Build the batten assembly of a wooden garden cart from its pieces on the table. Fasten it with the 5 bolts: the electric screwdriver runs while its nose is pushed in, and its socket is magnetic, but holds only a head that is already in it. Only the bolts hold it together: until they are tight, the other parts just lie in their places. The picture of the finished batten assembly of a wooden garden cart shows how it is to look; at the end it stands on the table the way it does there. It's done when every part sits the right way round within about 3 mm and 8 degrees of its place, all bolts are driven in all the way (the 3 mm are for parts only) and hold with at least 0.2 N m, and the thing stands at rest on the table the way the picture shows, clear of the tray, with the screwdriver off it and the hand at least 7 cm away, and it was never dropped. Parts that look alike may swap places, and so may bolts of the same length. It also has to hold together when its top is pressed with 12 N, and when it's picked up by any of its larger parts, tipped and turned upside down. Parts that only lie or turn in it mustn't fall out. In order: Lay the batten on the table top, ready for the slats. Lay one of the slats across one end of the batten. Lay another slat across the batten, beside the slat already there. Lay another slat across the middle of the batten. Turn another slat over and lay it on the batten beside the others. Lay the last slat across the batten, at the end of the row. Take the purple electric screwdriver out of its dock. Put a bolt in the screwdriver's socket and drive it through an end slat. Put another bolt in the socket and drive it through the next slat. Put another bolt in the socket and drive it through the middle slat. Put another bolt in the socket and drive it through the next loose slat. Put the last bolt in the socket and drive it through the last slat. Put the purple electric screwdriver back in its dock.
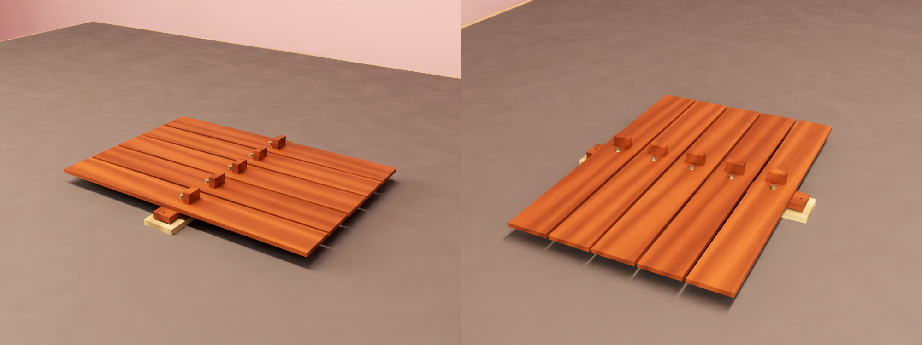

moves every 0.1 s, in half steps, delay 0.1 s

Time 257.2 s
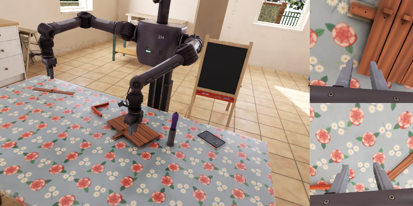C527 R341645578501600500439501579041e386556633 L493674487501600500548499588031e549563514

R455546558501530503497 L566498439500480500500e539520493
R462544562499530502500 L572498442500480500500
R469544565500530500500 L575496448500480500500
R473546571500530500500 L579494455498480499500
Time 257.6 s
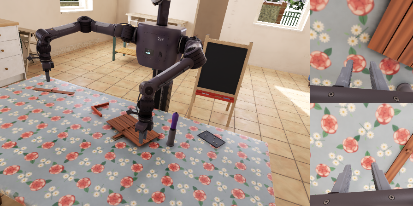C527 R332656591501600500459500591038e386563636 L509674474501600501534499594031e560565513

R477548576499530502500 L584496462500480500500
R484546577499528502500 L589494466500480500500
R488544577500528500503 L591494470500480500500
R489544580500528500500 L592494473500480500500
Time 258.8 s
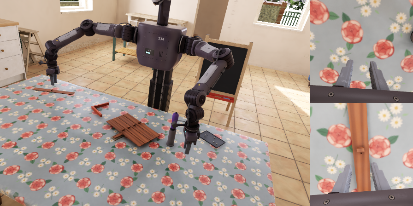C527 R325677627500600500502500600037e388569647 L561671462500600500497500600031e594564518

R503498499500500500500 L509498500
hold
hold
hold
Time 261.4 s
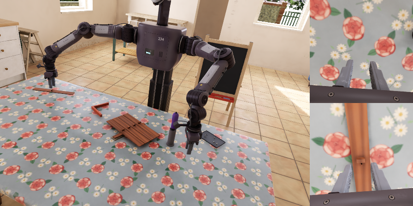C527 R320688627501600500503500600037e386576635 L561671462500600500497500600031e595564518

R502520501
R504512504
hold
hold
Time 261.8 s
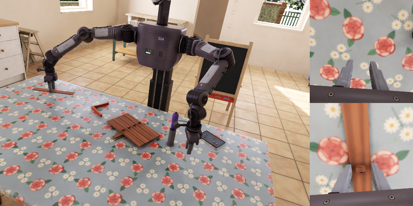C527 R320691627501600500503500600037e387579633 L561671462500600500497500600031e595564518

hold
R502498501500500500464
hold
hold
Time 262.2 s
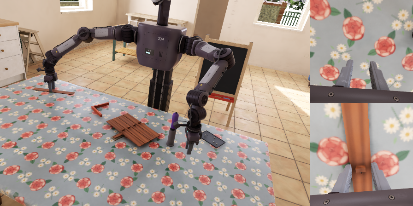C527 R320691627501600500503500600037e387580633 L561671462500600500497500600031e595564518

hold
hold
hold
R504496502
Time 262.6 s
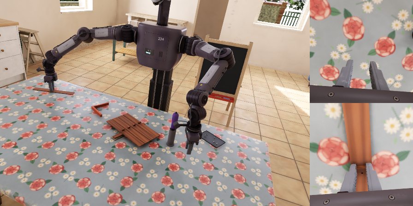C527 R320691627501600500503500600017e387580633 L561671462500600500497500600031e595564518

hold
hold
hold
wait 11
R503488499
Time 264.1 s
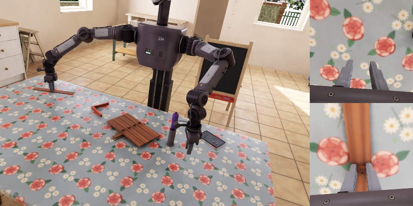C527 R320691627501600500503500600017e387579633 L561671462500600500497500600031e595564518

R503476499499500502500
R504460500e500482518
R511446496
R522446488501502498500
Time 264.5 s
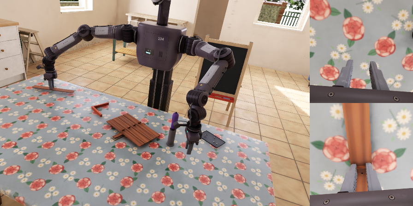C527 R320683626500600500503500600017e387574638 L561671462500600500497500600031e595563518

R535454475501504498500
R552470459500508500500
R566484448500510500500
R574494446500510500500
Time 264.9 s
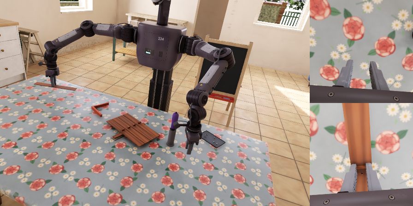C527 R333677616500600500510500600017e389570649 L561671462500600500497500600031e595563518

R578500443498510499500
R577498440498510499500
R577496440501510498500
R578496439501512498500
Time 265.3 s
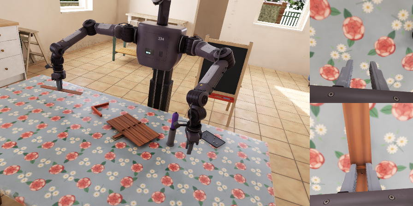C527 R350677603500600500518500598017e390569653 L561671462500600500497500600031e595563518

R578496439498512499500
R577496440498510499500
R576496442500510500500
R575496440500510500500
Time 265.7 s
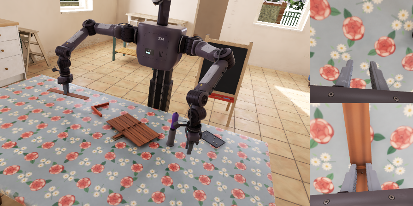C527 R365676591500600500525500597017e389569651 L561671462500600500497500600031e595563518

R576498438500510500500
R577500440500510500500
R576500442498510499500
R575498440498510499500
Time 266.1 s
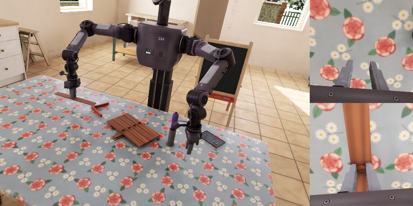C527 R381676577500600500533500594017e387570642 L561671462500600500497500600031e595563518

R575498437501512498500e490500428
R574498439500512500500
R573498440500510500500
R574500443500510500500
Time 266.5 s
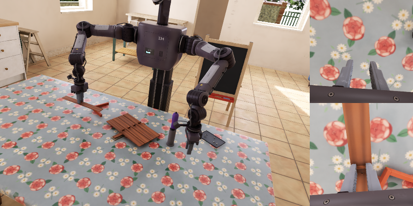C527 R400676561500600500542500591017e386571627 L561671462500600500497500600031e595563518

R575500441500510500500e506506418
R575498440498510499500
R574498439500510500500
R575498441500510500500
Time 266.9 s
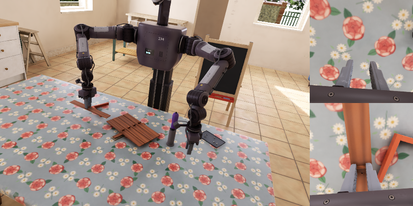C527 R415677549500600500548500588017e388573610 L561671462500600500497500600031e595563518

R577496440500510500500
R577498440500512500500e534510414
R579500441498512499500e542502413
R576498442498510499500
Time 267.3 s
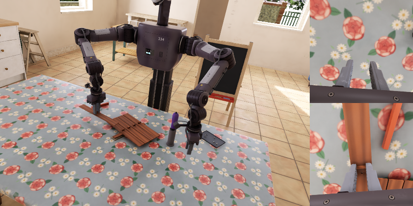C527 R432677536500600500556500583017e395575591 L561671462500600500497500600031e595563518

R573496440500510500500
R572500442500510500500
R573500440498510499500e563510429
R573500440498510499500
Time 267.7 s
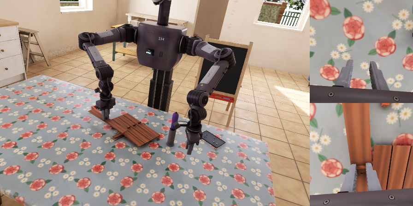C527 R451677520500600500563500578017e408577576 L561671462500600500497500600031e595563518

R572500442500510500500
R562506453500510500500
R548512462497508501500
R533520474
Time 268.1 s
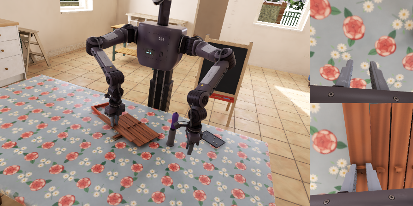C527 R463679510500600500568500574017e422580565 L561671462500600500497500600031e595563518

R519522485498502499500
R507518495
R502512501
R499504502
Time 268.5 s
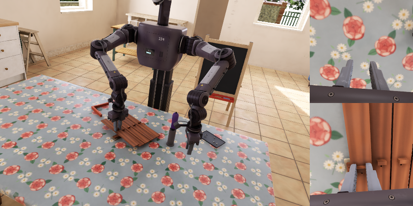C527 R466683508500600500568500573017e426583563 L561671462500600500497500600031e595563518

hold
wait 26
R498500504
R498502504
R498506504
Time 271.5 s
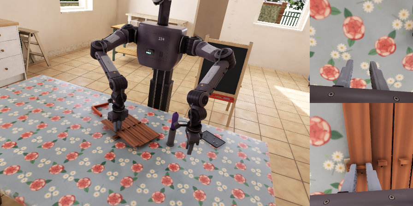C527 R465683508500600500568500573017e426583563 L561671462500600500497500600031e595563518

R498512504
R498516504
R498514504
R498510504
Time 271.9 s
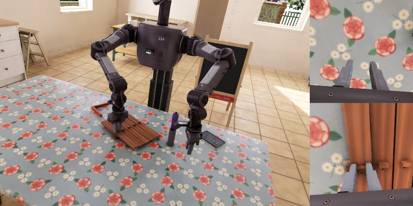C527 R465686508500600500568500573017e427585563 L561671462500600500497500600031e595563518

R498506504
R498504504
hold
R498502504502502501500
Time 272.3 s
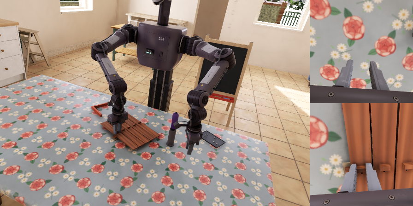C527 R465688508500600499568500573017e427586563 L561671462500600500497500600031e595563518

hold
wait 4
R498502504500500500514
R498500504
hold
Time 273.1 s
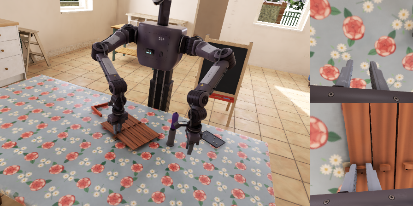C527 R465688508500600500569500573018e427586563 L561671462500600500497500600031e595563518

hold
hold
hold
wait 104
R499492502
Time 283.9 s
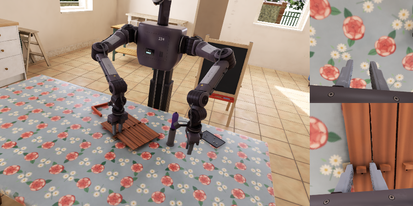C527 R465688508500600500569500573031e427586563 L561671462500600500497500600031e595563518

R499484502
R500474504
R500464504
R500460504e496476496
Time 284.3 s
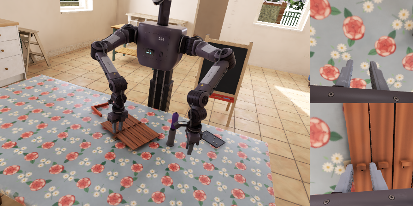C527 R465683508500600500569500572031e426583563 L561671462500600500497500600031e595563518

R500462504
R499470502
R499480502
hold
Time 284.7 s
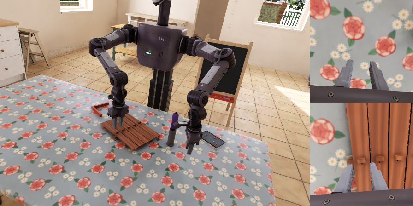C527 R465676508500600500569500572031e424579563 L561671462500600500497500600031e595563518

hold
hold
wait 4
B498505500
B494515500
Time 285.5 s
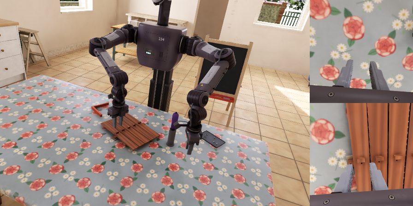C527 R466676508500600500569500572031e425579563 L562671462501600500497500600031e596563518

B489526500
B484536500
B481545500
B479550500
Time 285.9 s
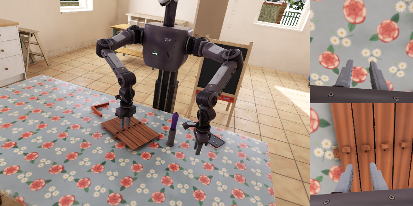C527 R482676509500600500569500573031e441579564 L578671462500600500497500600031e613563519

R502498501 B478552500
B478550500
B480546499
B483540499
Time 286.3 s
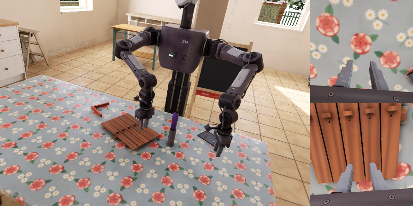C527 R507676510500600500569500572031e466579565 L603671463500600501497499600031e636563520

B487531500
B491520500
hold
hold
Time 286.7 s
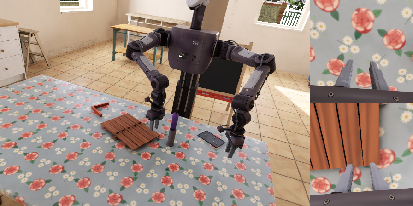C527 R518676510500600500569500572031e476579566 L614671464500600500497500600031e647563520

hold
hold
hold
hold
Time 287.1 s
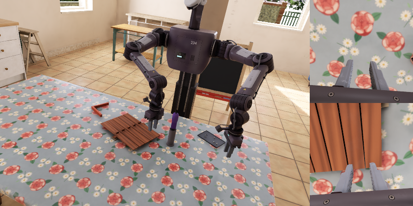C527 R517676510500600500569500572031e476579565 L613671464500600501497499600031e646563520

hold
hold
hold
hold
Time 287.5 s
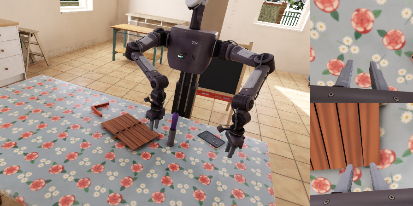C527 R517676510500600500569500572031e476579565 L613671464500600500497500600031e647563520

hold
hold
hold
hold
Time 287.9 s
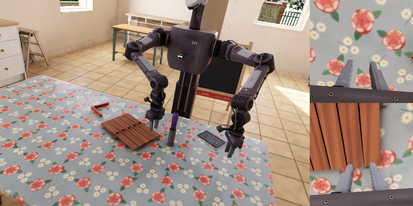C527 R517676510500600500569500572031e476579565 L613671464500600500497500600031e647563520

hold
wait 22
R501488503 L506498501
R501476503 L515498496
R499456502 L529496492e504516502
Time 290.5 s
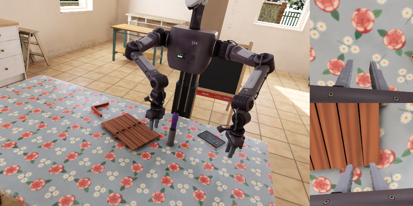C527 R517674510500600500569500572031e475578565 L614671463500600500497500600031e647563520

R498436504e496450496 L542494488
R498418504e500418496 L556494481
R497404501e505406498 L563494473e495506497
R496402503e510404503 L558498478
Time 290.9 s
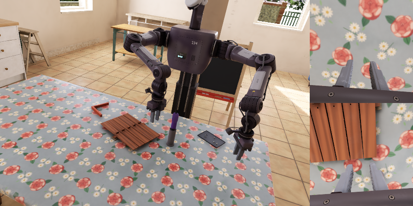C527 R517654510500600500569500572031e474562565 L628671457500600501497499600031e649565521

R499402506e513406509 L548498484
R501406503500494500500 L533492488
R503422504500486500504e516442508 L521498497
R509444500501474498500 L509498500
